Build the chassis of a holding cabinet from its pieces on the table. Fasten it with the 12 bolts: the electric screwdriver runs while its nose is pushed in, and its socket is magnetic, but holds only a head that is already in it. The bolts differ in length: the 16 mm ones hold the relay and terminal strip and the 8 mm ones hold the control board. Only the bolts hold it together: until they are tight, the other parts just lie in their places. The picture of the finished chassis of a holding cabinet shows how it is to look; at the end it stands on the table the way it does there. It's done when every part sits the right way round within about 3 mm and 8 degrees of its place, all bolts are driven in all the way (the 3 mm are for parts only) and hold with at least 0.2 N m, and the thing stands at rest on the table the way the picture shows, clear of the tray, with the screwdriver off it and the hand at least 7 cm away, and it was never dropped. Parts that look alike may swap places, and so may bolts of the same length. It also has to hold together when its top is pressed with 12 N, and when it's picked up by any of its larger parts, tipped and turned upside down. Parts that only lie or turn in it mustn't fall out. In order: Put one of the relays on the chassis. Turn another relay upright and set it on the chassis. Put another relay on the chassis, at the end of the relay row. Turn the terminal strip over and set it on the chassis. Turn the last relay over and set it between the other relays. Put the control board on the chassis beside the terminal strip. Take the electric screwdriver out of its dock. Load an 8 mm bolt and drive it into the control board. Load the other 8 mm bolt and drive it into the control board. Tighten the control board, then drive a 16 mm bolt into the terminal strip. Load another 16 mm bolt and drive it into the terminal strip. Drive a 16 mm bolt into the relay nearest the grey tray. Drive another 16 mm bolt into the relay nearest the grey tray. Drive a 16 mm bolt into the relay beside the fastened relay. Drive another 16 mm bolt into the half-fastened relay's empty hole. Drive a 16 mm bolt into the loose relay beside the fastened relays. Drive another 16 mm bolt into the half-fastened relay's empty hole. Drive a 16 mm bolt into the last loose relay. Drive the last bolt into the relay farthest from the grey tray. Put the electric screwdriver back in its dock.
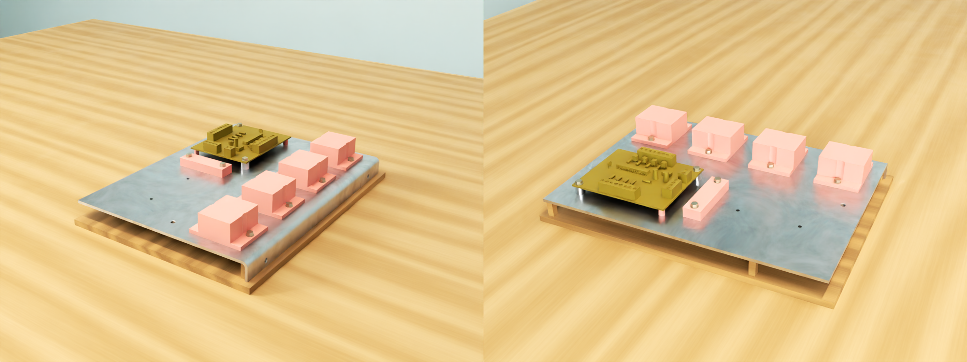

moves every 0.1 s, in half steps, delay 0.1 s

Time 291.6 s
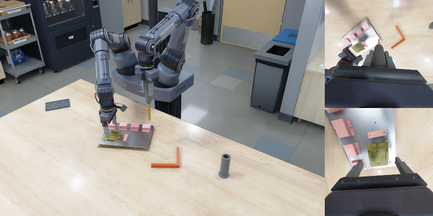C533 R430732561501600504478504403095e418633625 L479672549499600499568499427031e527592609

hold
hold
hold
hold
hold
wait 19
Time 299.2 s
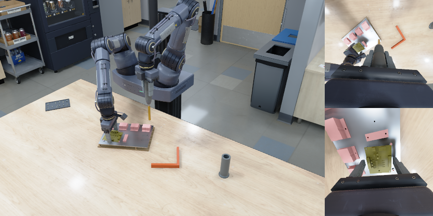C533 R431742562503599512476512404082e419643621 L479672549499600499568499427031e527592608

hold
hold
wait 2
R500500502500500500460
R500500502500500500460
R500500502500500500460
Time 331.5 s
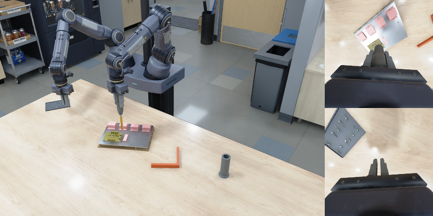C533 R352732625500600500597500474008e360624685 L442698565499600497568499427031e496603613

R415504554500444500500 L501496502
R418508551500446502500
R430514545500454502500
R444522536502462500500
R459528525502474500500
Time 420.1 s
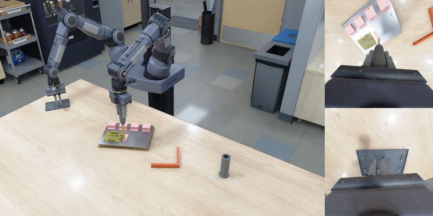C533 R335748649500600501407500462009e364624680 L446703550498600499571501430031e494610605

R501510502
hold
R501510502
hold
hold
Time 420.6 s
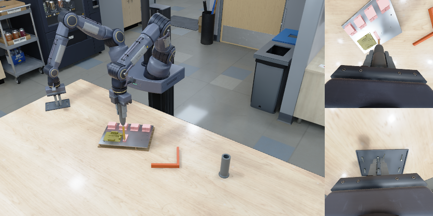C533 R335748649500600500407500462009e364624680 L446703550498600499571501430031e494611605

R503506503
R503504503
R503496503
R503484503e500490510
R503472503
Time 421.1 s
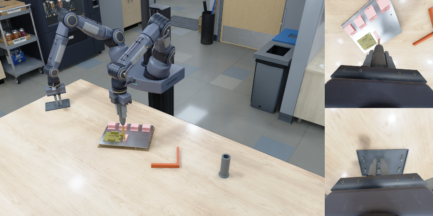C533 R335747649500600501407501462009e365623680 L446703550498600499571501430031e494611605

R501468504
R501474502
R500482500
R500490500
hold
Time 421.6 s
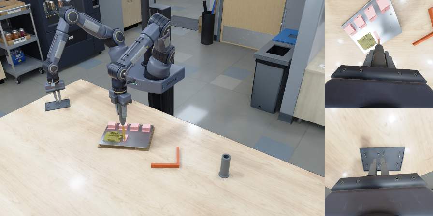C533 R335741649500600501407501462009e366619683 L446703550498600499571501430031e494610605

R501498502
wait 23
R500502502
R500506502
R501514502
R501522504
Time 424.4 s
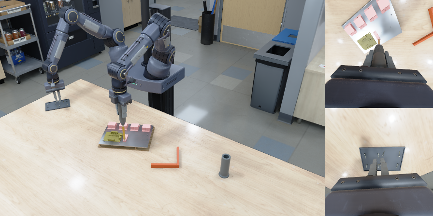C533 R335741649501600501407501462009e366619683 L446703550498600499571501430031e494610605

R501526504
R501524502
R502520500
R500514500
R502512500
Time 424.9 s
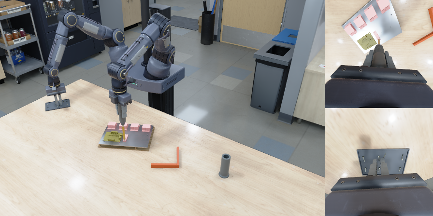C533 R336747650500600501407501462009e364623681 L446703550498600499571501430031e494610605

R502512500
R502512500500498500500
hold
hold
R503512503500500498500
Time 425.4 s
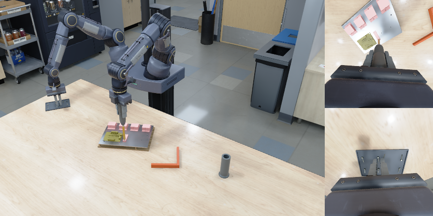C533 R335748649499600500408499462009e364624681 L446703550498600499571501430031e494611605

hold
R505510505
R503506503
R503498503
R503486503
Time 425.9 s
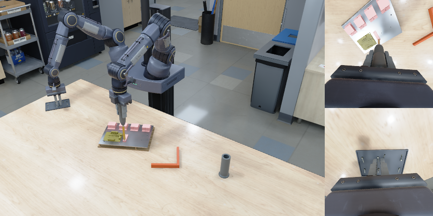C533 R335748649499600500408499462009e364623681 L446703550498600499571501430031e494611605

R501474504
R501468504
R501470502
R501480502
R500488502
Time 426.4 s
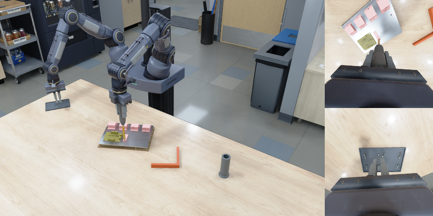C533 R336742649500600500408500462009e366619683 L446703550498600499571501430031e494610605

hold
hold
hold
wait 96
R501502504500502500500
R500506508
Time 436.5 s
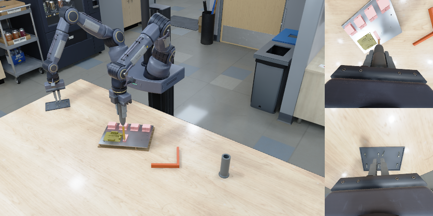C533 R335741649500600500408500462009e366619683 L446703550498600499571501430031e494610605

R500514510500502500500
R498518510500502500500
R498520508500502500500
R499518506500502500500
R499514504
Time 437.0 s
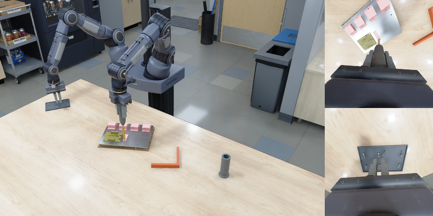C533 R335745651500600501407501464009e365621683 L446703550498600499571501430031e494610605

R500508502
hold
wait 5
R502500500
R502504500
R502506500
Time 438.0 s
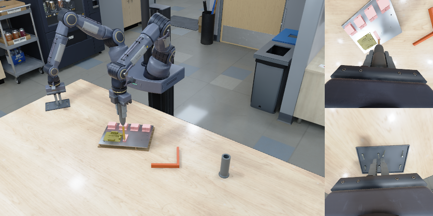C533 R335747651500600501407501464009e364623682 L446703550498600499571501430031e494610605

R501508502
R501508502
R501506502
R500504500
hold
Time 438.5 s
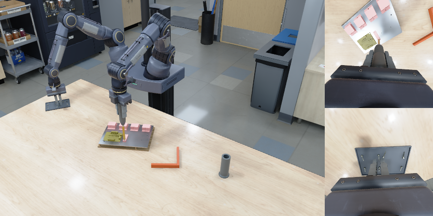C533 R335749651500600501407500464009e363624681 L446703550498600499571501430031e494610605

R501498502
hold
hold
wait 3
R500500500500500500491
hold
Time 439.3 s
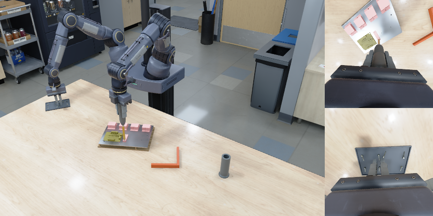C533 R335749651500600501407501464009e363624681 L446703550498600499571501430031e494610605

hold
R501498502500502500500
hold
hold
R500496502
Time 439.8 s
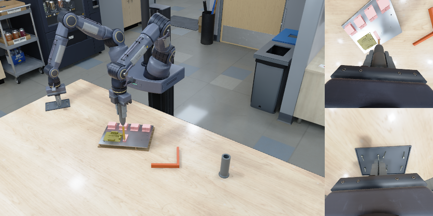C533 R335749651500600501406501465001e364624681 L446703550498600499571501430031e494611605

R504496501
R508498502
R508498502
R508498500
R508498502
